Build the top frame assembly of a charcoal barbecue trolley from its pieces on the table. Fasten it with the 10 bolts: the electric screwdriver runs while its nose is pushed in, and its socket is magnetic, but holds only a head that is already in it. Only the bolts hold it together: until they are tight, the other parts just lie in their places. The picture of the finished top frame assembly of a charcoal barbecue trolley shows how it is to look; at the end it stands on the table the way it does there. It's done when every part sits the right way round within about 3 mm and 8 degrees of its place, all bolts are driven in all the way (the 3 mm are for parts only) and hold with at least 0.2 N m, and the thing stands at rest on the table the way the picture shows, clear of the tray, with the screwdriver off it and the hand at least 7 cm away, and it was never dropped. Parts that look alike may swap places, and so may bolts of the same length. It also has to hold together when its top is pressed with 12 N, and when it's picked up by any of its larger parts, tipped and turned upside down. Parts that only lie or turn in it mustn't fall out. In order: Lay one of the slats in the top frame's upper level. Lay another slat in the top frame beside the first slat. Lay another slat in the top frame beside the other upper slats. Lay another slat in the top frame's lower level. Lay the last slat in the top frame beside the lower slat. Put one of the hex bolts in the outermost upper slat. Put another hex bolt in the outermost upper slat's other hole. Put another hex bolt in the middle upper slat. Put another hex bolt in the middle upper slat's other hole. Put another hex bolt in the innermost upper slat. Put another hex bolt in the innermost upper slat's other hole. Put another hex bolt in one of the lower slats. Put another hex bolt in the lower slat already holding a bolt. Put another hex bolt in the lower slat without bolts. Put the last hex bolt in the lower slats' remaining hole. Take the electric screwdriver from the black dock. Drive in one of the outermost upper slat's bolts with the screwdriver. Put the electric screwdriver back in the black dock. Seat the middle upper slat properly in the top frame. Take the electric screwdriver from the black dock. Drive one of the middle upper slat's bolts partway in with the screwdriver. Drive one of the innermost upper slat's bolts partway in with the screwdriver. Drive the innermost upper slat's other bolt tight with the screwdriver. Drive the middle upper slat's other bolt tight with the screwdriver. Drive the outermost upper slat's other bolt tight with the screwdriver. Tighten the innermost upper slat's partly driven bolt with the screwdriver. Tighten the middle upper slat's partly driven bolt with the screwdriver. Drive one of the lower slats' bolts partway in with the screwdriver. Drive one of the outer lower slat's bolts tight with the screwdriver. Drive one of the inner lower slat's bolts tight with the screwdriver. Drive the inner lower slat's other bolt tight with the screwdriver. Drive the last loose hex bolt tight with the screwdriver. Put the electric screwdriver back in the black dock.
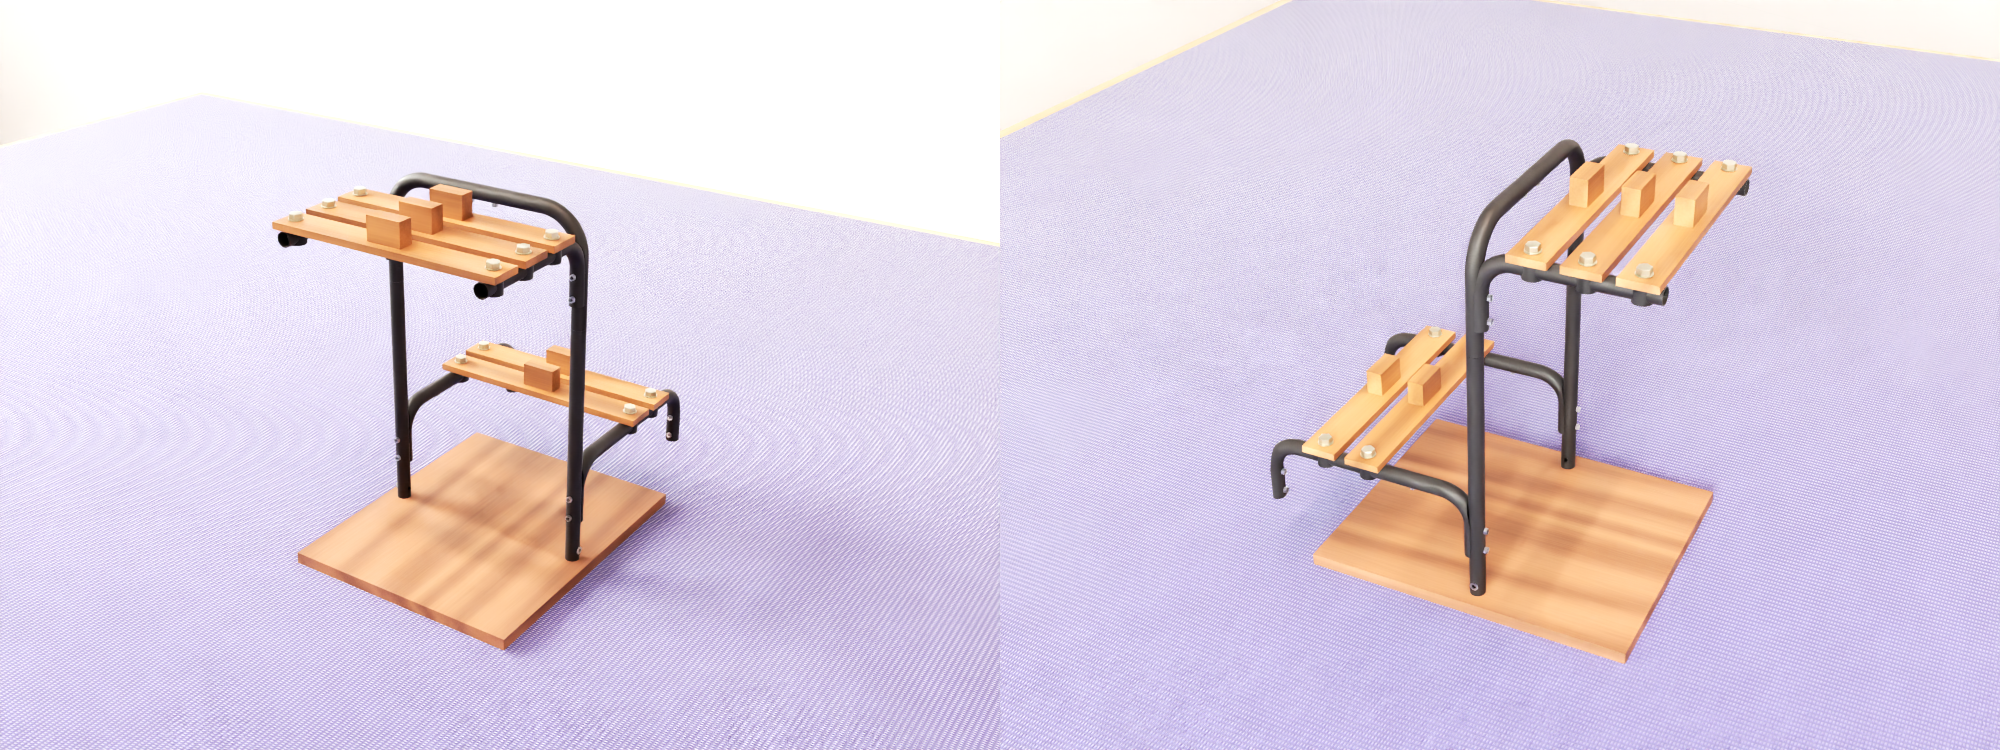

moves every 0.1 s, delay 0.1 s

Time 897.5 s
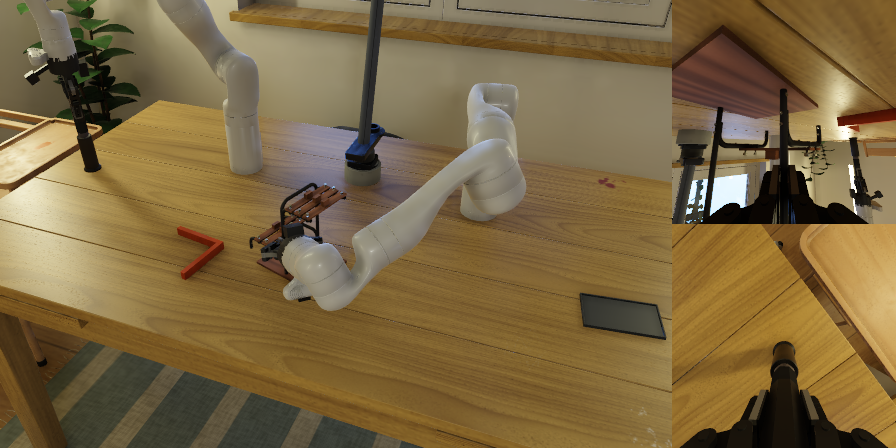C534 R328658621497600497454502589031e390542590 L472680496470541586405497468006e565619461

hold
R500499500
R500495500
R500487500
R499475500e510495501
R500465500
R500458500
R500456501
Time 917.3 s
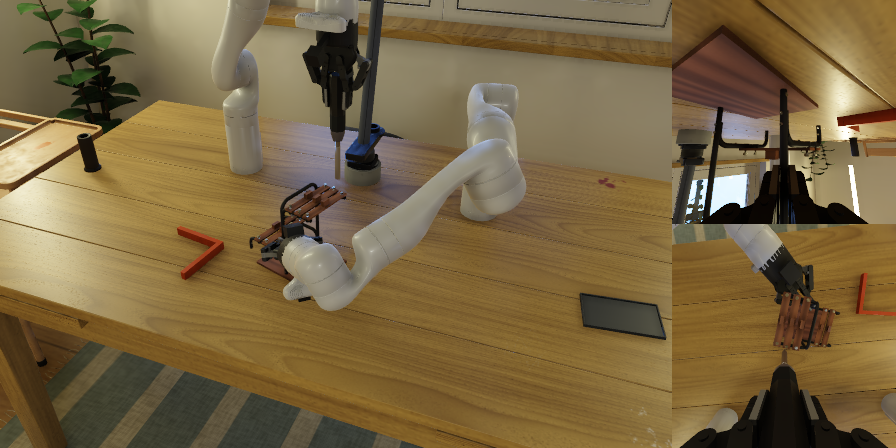C534 R504608515500600495413502549031e470537586 L472680496470541586405497468006e565619461

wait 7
R498501499
R495503496
R494506495
R496508497
R499507499
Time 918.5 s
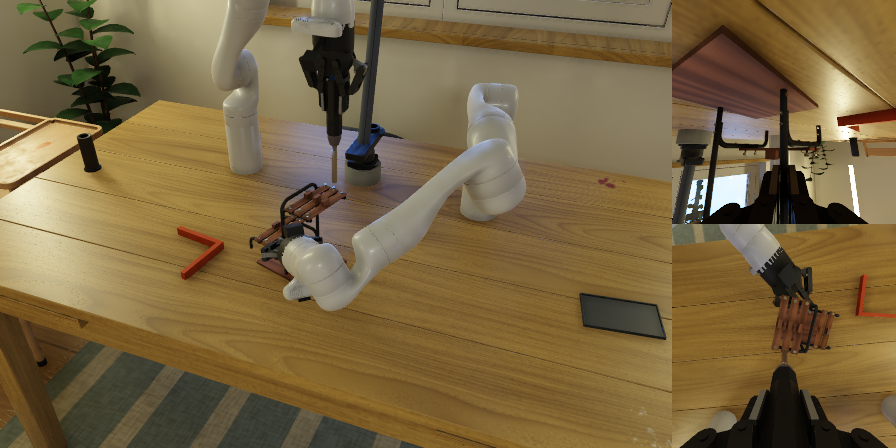C534 R502610513500600496413502550031e470538586 L472680496470541586405497468006e565619461

hold
hold
R500499500
hold
hold
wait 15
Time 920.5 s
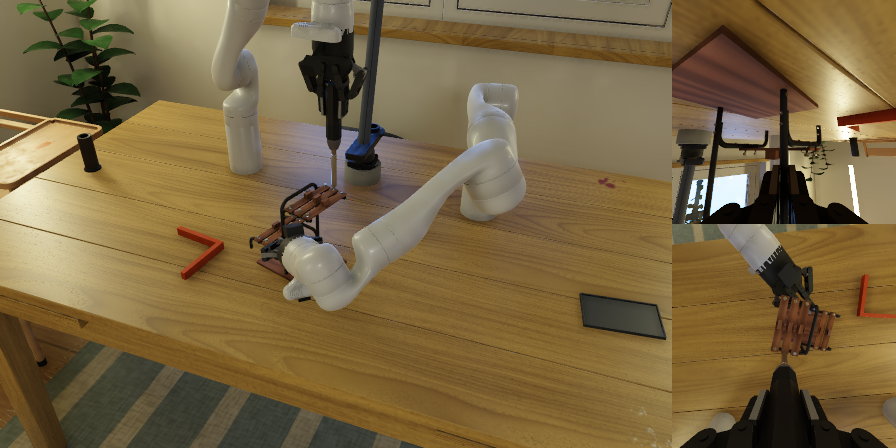C534 R502611513500600495413502549031e470537586 L472680496470541586405497468006e565619461

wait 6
R500501501
R500504501499500500500
R500503501
hold
hold
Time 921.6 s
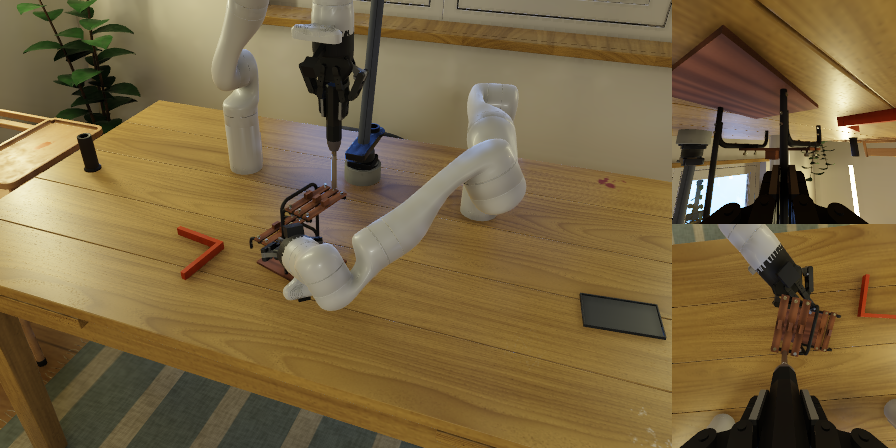C534 R502612514500600495413502549031e469537587 L472680496470541586405497468006e565619461

R500501500
hold
hold
hold
hold
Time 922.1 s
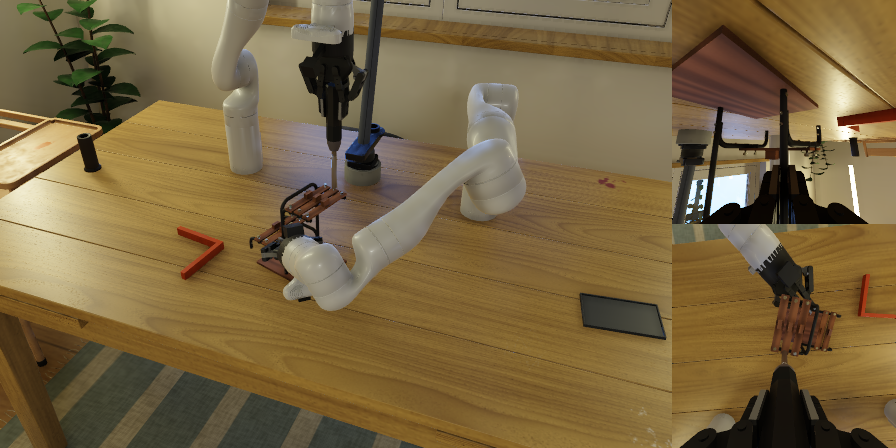C534 R502612514500600495413503549031e469537587 L472680496470541586405497468006e565619461

hold
hold
hold
hold
hold
hold
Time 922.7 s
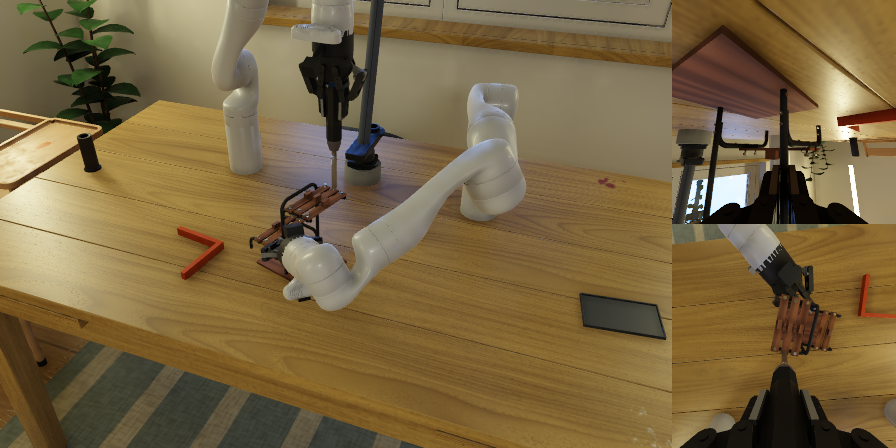C534 R502612514500600495413503549031e469537587 L472680496470541586405497468006e565619461

hold
hold
hold
hold
hold
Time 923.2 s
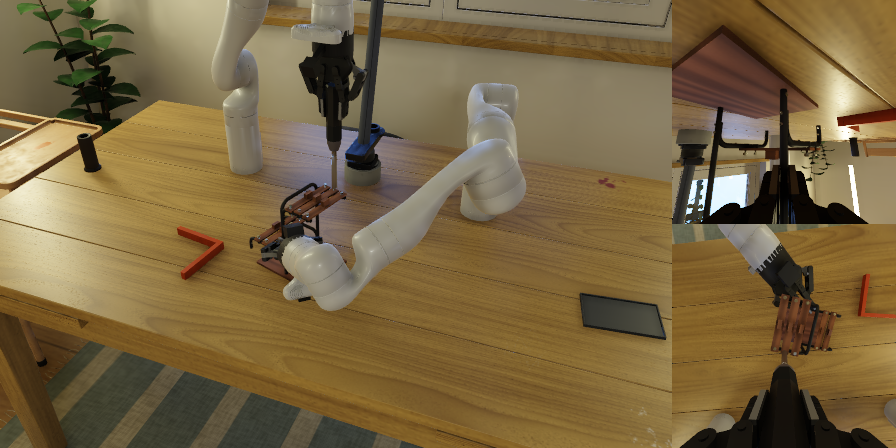C534 R502612514500600495413503549031e469537587 L472680496470541586405497468006e565619461

hold
hold
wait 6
R500500500
R500499499
R500498499
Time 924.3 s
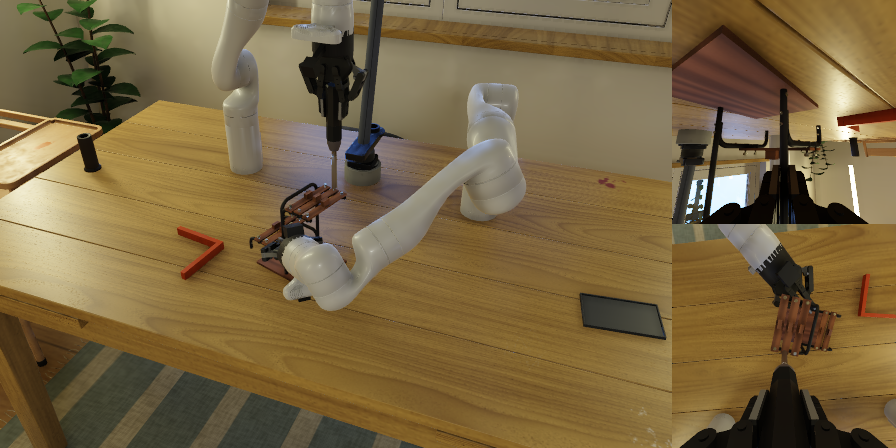C534 R502612514500600495413503549031e469537587 L472680496470541586405497468006e565619461

R501498498501500501500
R500499499
R500500499
R500501500
hold
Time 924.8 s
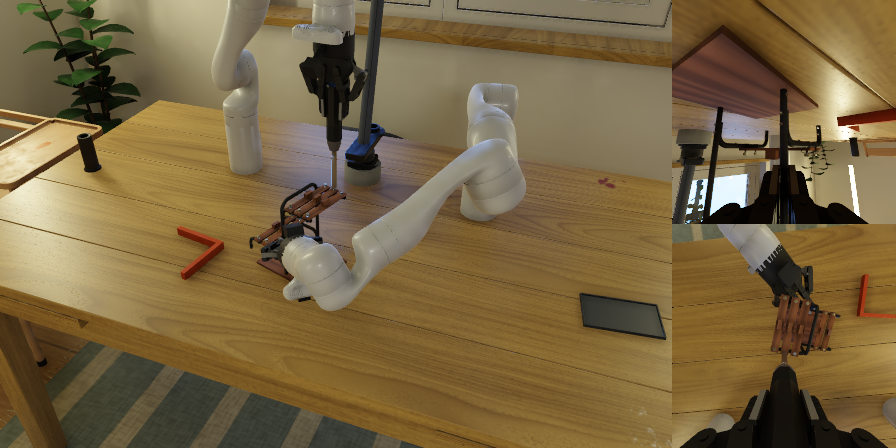C534 R502612513499600496413502549031e470538586 L472680496470541586405497468006e565619461

hold
hold
hold
hold
hold
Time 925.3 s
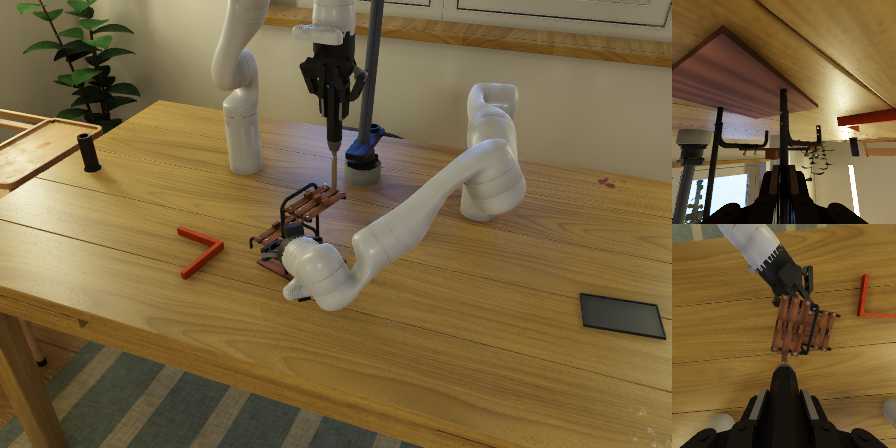C534 R502612513499600496413501549031e470538586 L472680496470541586405497468006e565619461

hold
hold
hold
hold
hold
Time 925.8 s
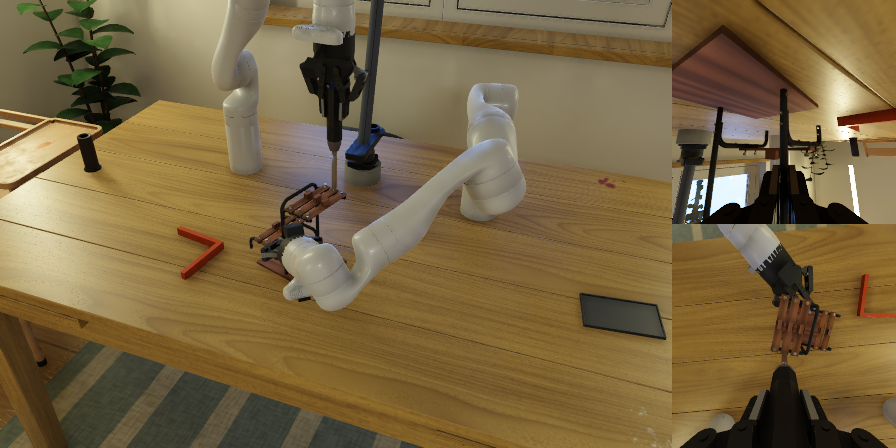C534 R502612513499600496413501549031e470538585 L472680496470541586405497468006e565619461

hold
hold
hold
hold
hold
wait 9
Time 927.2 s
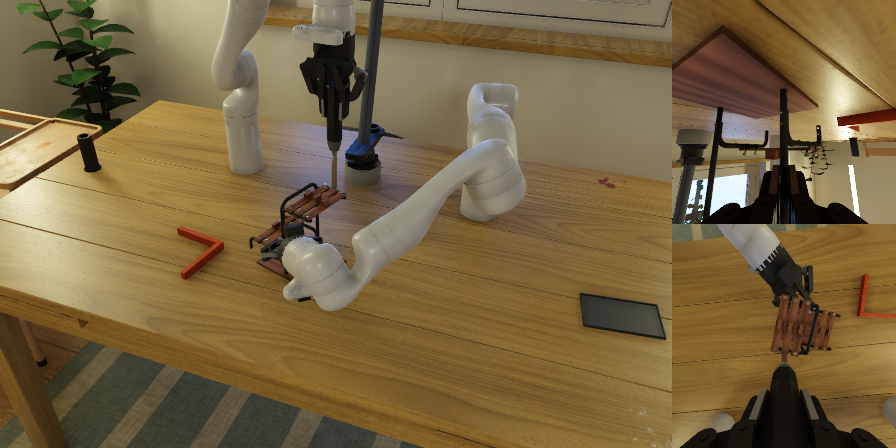C534 R502612513499600496413501549031e470538585 L472680496470541586405497468006e565619461

hold
R499500500
R498500500499500500500
hold
hold
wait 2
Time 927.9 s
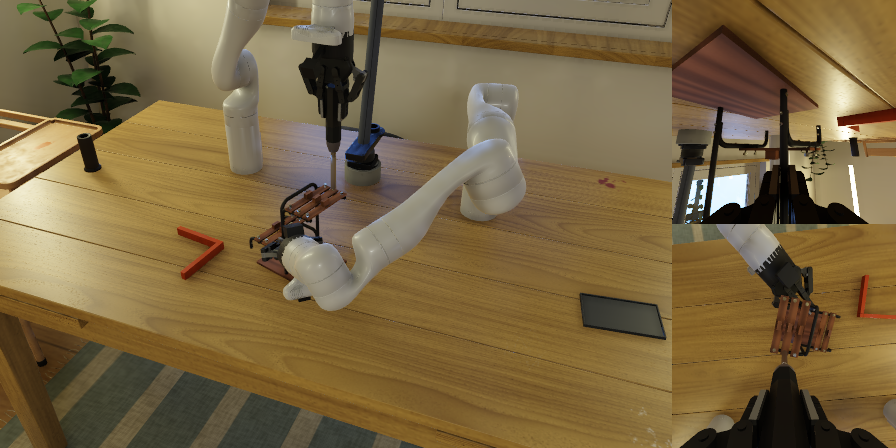C534 R502613513499600495413502549031e470537586 L472680496470541586405497468006e565619461

hold
hold
hold
hold
hold
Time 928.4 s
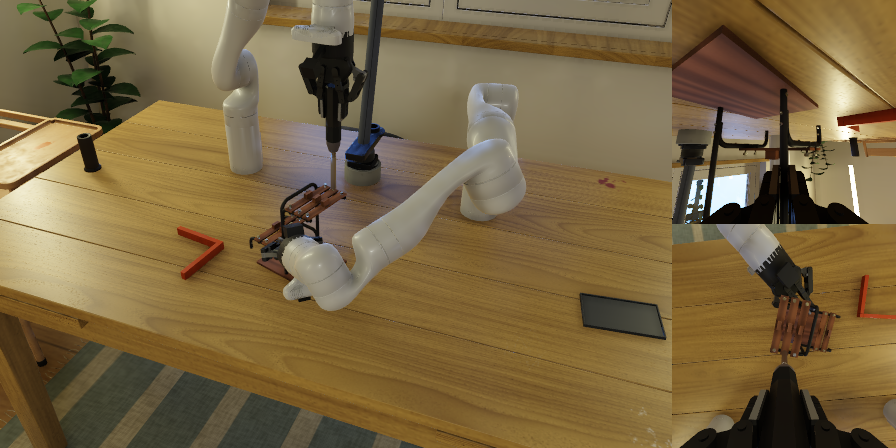C534 R502613513499600495413502549031e470537586 L472680496470541586405497468006e565619461

hold
hold
hold
hold
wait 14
R500502500
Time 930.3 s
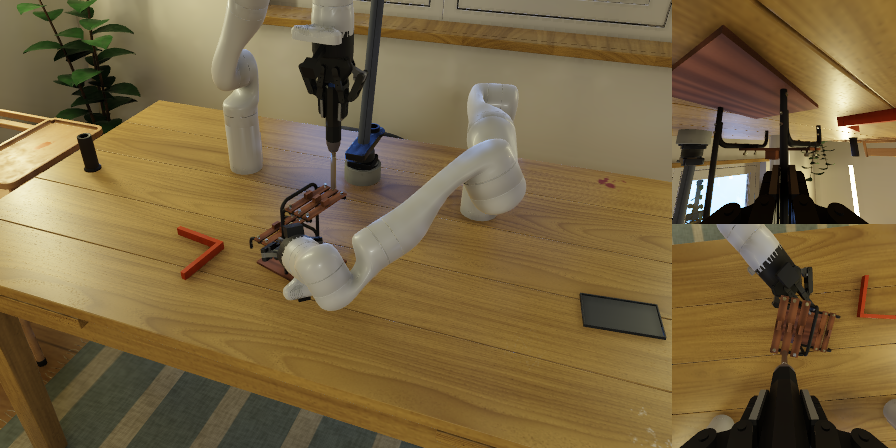C534 R502612513499600495413502549031e470537586 L472680496470541586405497468006e565619461

R500505500
R500507500
R500508500
R500507500
hold
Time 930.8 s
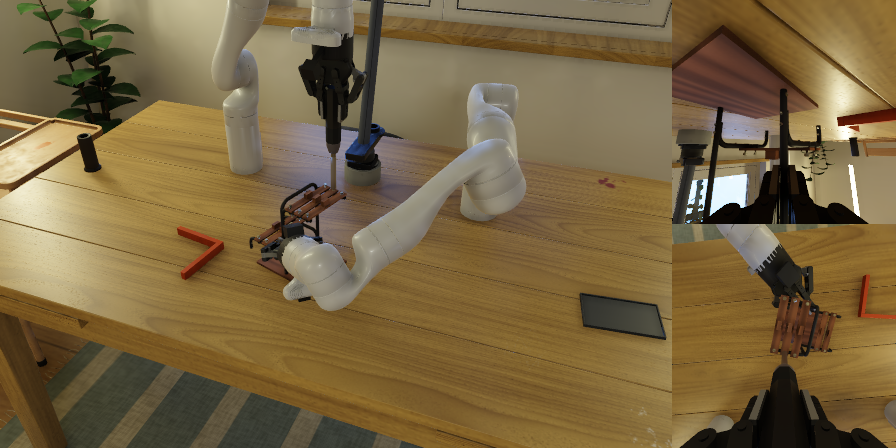C534 R501613513500600495413502549031e469537587 L472680496470541586405497468006e565619461

hold
hold
hold
hold
hold
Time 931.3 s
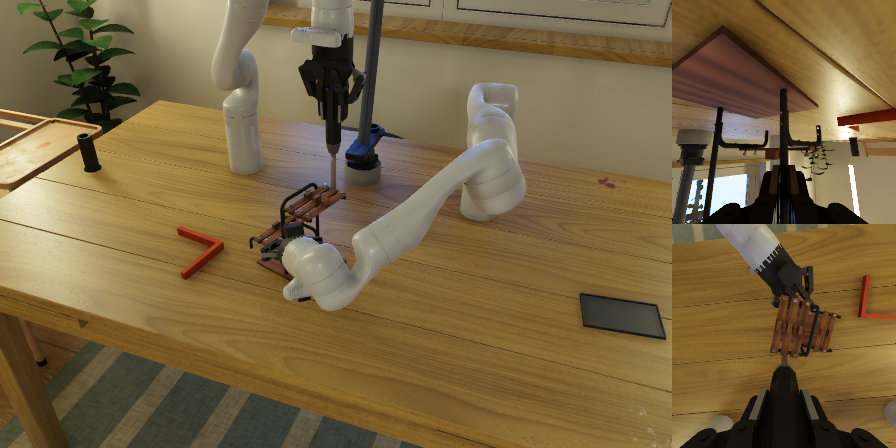C534 R501614513499600495413502549031e469537587 L472680496470541586405497468006e565619461

hold
R500503499
R500499499
hold
hold
